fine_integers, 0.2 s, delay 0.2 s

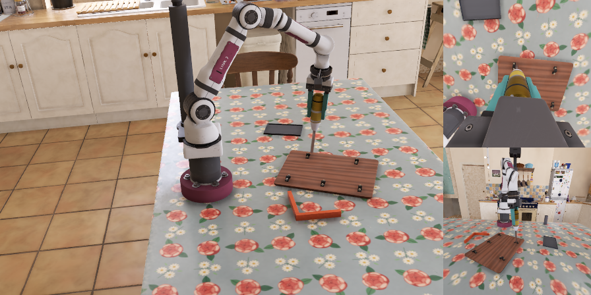R 387 138 175, -5 9 -99, 91 -40 -8, 36. Camera 45 -1306 819, 1 89 -46, 100 -4 -7
38730,13829,17486,-25417,-16608,-177,3586

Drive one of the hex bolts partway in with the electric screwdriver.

38042,14636,17912,-25946,-17039,-938,2634
